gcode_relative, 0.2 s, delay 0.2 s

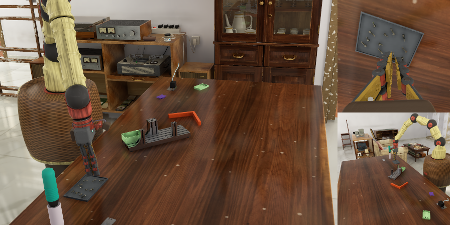R 421 -506 66, 8 -1 -100, -27 96 -3, 6. Base. Camera 1055 -1627 809, -27 88 -39, 96 27 -4

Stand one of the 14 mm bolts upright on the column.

G91 G1 X0.2 Y-1.4 Z-1.0 A0.0 B0.0 C0.0 S6.0
M100 (base) 0.9 -33.6 0.0
